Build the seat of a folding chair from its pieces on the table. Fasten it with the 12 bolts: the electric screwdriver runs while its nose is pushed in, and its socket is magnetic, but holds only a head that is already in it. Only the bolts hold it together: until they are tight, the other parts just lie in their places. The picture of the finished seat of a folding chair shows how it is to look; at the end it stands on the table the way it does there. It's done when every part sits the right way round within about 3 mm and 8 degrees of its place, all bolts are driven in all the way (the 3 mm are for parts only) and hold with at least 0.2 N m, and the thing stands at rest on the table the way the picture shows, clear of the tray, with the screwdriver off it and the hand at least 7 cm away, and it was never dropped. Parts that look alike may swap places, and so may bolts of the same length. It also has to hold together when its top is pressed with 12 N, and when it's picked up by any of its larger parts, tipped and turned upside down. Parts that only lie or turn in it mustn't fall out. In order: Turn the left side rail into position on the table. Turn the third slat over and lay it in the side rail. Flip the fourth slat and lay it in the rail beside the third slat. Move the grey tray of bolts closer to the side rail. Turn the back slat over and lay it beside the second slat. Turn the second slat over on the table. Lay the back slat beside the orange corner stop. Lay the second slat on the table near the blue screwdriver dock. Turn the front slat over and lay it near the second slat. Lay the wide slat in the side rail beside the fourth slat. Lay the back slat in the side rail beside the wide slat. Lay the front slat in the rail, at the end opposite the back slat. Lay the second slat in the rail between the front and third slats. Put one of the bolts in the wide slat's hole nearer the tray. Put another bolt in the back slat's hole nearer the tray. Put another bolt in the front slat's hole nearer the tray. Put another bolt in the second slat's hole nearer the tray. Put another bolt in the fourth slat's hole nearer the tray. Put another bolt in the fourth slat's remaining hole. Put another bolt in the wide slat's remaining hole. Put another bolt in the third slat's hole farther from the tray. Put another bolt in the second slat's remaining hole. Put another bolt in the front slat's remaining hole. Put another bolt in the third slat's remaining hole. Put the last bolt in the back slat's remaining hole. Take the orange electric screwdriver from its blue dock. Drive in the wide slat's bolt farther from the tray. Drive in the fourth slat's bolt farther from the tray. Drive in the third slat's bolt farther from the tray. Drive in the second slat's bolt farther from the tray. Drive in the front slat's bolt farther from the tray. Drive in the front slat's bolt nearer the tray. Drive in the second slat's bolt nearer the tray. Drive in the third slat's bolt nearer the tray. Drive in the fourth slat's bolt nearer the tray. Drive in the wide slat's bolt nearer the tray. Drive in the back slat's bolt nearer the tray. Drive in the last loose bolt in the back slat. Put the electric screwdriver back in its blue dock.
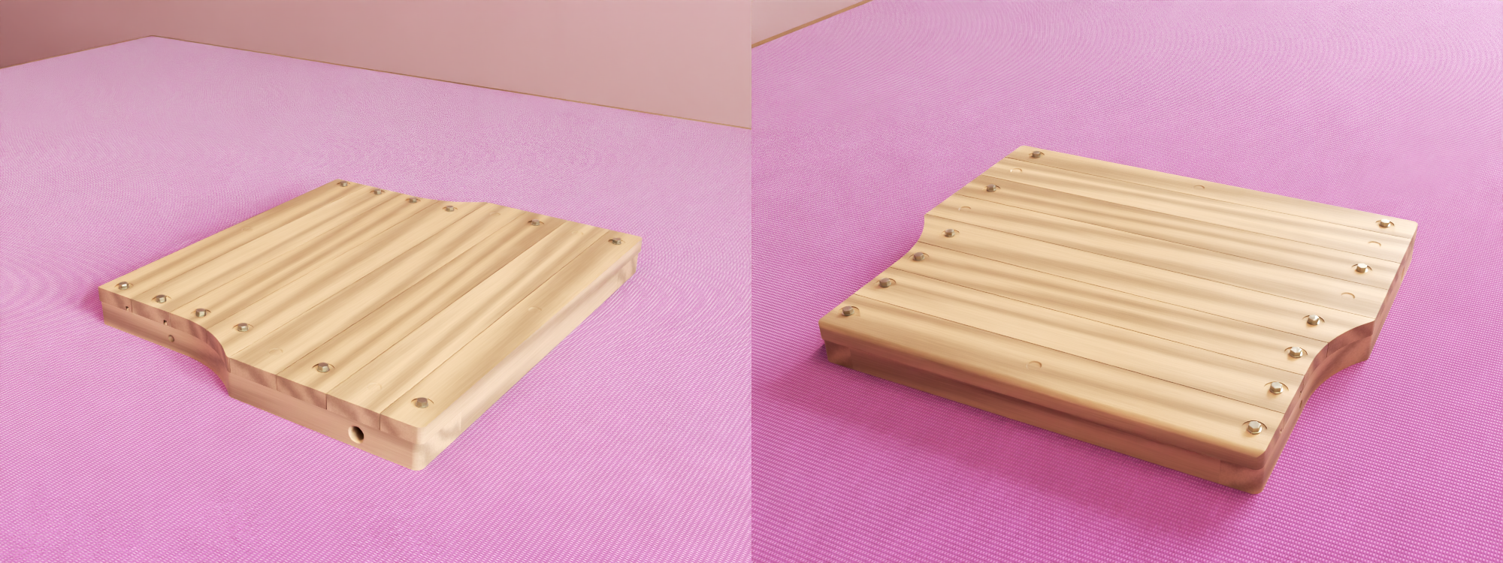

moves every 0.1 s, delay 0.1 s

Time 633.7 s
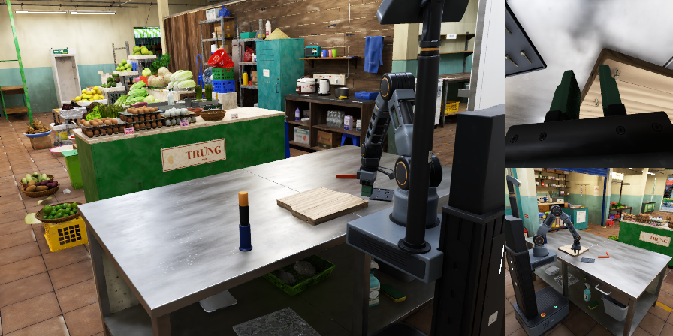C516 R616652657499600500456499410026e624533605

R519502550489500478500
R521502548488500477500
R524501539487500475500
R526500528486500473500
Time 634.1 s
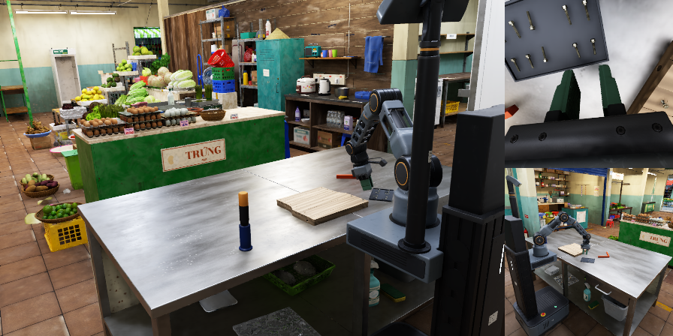C516 R624652679532593483455500411026e619548621

R528499515486499472500
R529499505485499472500
R528499499486500474500
R525499497487500476500
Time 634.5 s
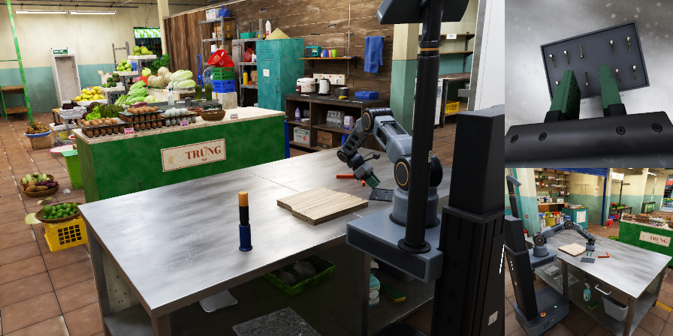C516 R636652685566568467455500411026e616567632

R518501497490500483500
R511505498494500490500
R505504498497500495500
R502502499
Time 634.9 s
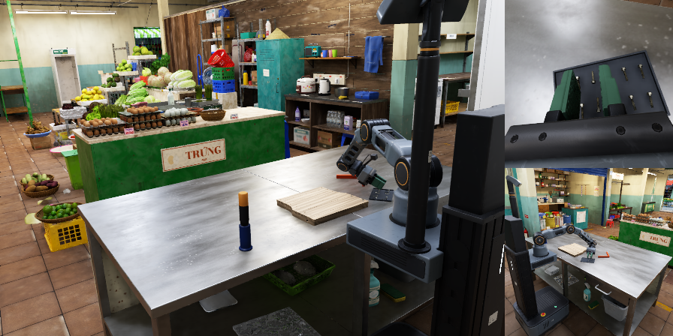C516 R643652684579547460455500411026e616579636

hold
hold
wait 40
R500500500500500500486
R504503497
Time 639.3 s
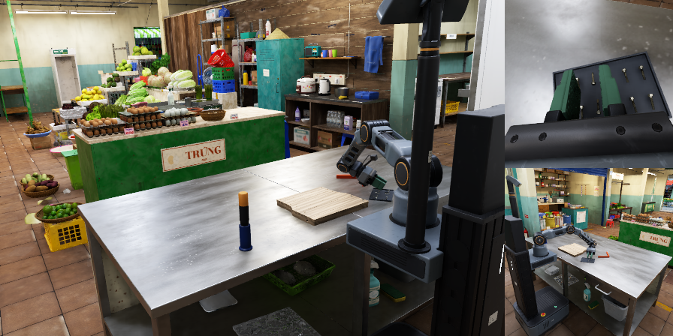C516 R643653684579546460455500411026e616580636

R511506493500499500500
R511509493
R506510495
R502510498
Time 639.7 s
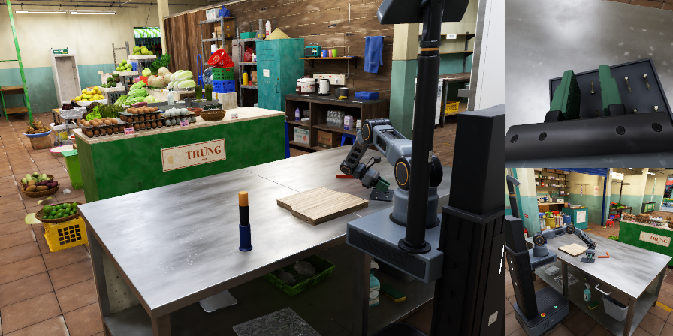C516 R647656682579546461456500410026e617579636

R501507500
R500504501
hold
hold
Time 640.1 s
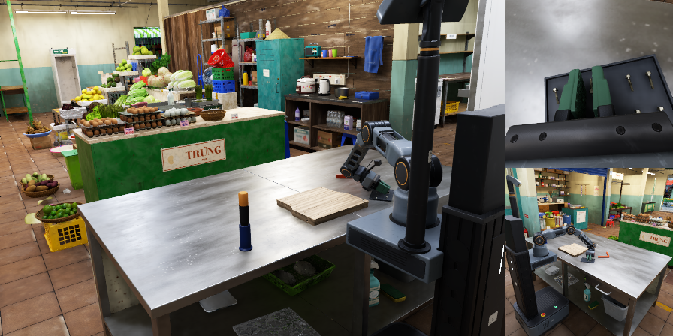C516 R647658682579546461456500410012e617581637

R500500499500500500488
hold
hold
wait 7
R498497501501500501500
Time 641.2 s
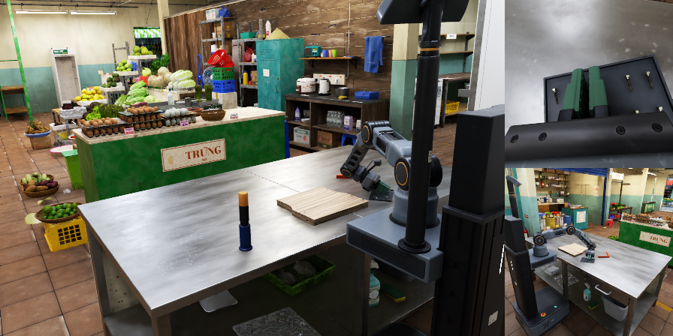C516 R647658682579546461456500410006e617581637

R494489502502500503500
R484484504504500507500
R467489508508500515500
R453494512511500521500
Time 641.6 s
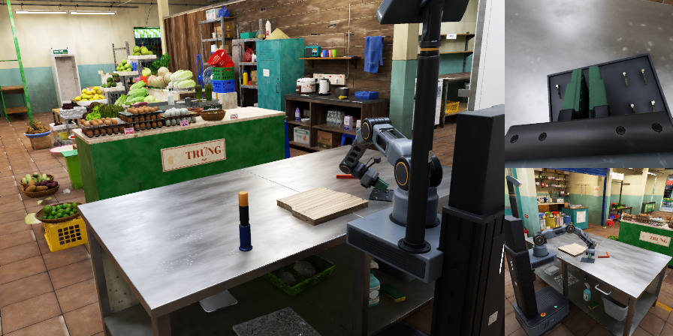C516 R644654682577552462456501410006e617576636

R448496513512500524500
R446496513513500525500
R445496512513500525500
R444495511513500525500
